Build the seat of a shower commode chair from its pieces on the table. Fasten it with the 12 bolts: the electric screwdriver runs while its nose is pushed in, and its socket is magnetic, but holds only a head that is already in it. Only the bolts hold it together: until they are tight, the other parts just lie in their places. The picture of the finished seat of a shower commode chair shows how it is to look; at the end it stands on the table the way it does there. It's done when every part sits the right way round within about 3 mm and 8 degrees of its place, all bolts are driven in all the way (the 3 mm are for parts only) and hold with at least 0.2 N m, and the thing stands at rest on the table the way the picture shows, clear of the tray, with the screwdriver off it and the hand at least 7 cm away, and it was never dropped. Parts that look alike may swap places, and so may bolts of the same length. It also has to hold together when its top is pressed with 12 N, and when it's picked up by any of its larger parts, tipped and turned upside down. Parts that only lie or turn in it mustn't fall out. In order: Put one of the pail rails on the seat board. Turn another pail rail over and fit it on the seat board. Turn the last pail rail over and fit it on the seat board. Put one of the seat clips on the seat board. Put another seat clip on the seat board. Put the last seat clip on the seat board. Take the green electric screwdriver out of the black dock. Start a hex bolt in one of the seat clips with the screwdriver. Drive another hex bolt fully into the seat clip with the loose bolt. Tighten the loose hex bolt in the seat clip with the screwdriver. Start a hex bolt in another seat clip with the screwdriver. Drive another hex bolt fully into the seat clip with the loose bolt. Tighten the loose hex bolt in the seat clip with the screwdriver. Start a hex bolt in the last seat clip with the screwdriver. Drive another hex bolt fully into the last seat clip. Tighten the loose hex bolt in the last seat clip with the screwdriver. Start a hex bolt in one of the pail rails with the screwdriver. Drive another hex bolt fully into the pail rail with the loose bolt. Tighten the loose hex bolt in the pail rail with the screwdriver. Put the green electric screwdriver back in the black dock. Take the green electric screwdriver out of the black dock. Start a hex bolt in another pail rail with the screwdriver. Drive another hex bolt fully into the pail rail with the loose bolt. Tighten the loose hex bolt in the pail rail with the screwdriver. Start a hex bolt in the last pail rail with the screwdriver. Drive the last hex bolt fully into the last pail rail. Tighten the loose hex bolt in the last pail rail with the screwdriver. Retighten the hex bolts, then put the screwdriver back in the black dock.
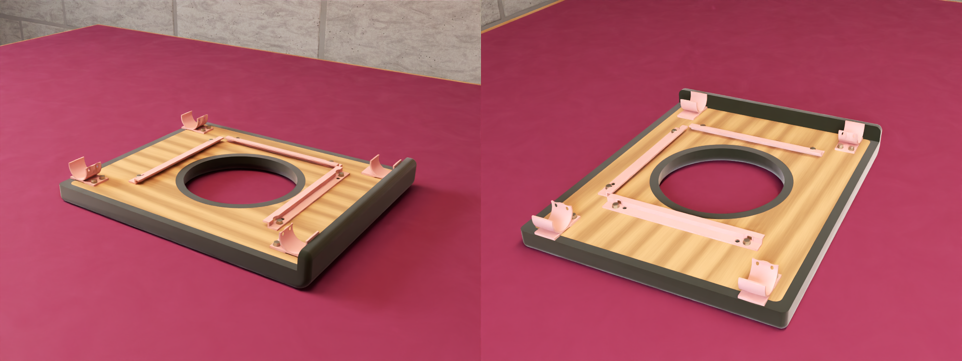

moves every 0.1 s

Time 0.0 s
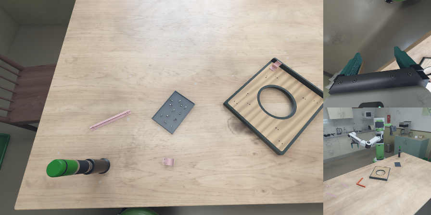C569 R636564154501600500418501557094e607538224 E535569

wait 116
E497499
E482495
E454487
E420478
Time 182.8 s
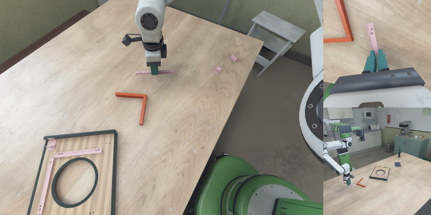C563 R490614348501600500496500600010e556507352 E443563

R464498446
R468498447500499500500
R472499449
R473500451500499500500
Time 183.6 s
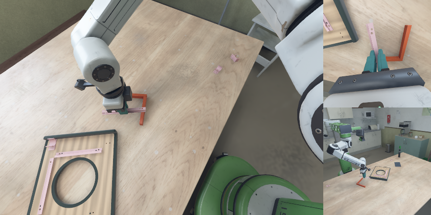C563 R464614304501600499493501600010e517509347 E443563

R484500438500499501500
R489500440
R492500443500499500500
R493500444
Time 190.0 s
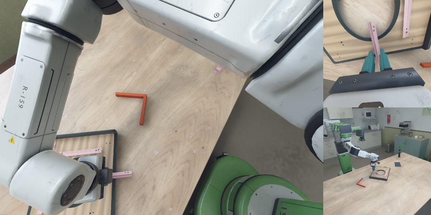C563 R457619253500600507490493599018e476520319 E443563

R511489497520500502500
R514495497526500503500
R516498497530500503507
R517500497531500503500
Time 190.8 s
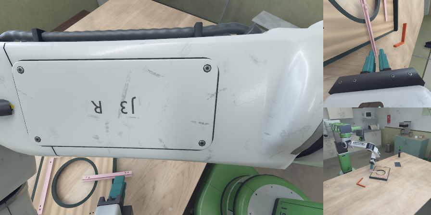C563 R469618250493564577494423564015e456524267 E443563

R508501498516500502503
R505500500509500501500
R503500500504500500497
hold
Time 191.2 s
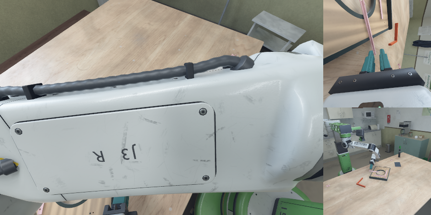C563 R471618250493554584495416554018e456530258 E443563

hold
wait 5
R500499500500500500503
hold
hold
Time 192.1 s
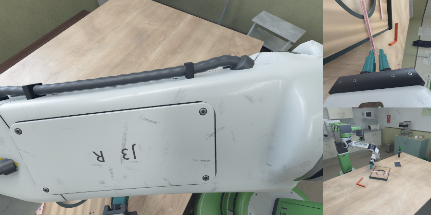C563 R471618250493554584495416554015e456530258 E443563

hold
R500500500500500500497
hold
hold
hold
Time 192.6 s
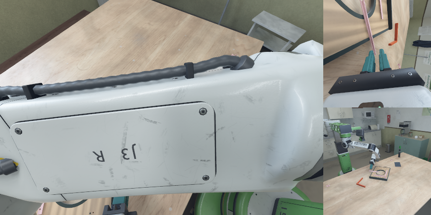C563 R471618250493554584494416554015e456530258 E443563

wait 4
R500500500500500500503
hold
hold
hold
R500499500500500500503
R500499500500500500497
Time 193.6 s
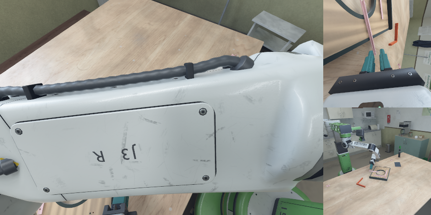C563 R471618250493554584494416554018e456530258 E443563

hold
hold
hold
hold
R500501501
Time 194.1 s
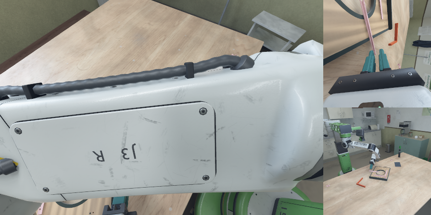C563 R471618250493554584494416554015e456529258 E443563

R500504502
R500507504
R500509506
R500509507500500500503
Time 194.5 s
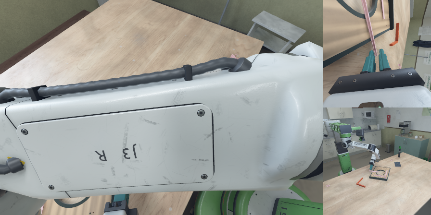C563 R470620252493554584495416554015e456531258 E443563

R499508506
R499506506
R500506507
R500504506500500500497
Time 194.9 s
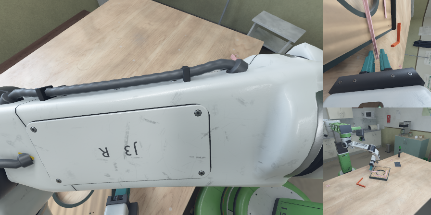C563 R470623254493554584494416554018e456533260 E443563

R500502504
R499501502
hold
hold
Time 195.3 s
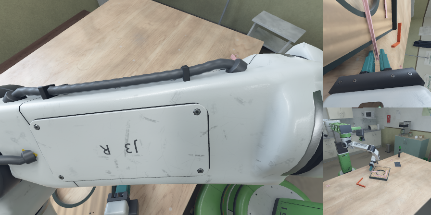C563 R470624256493554584494416554015e456533260 E443563

R500499500500500500497
hold
R500500500500500500497
hold
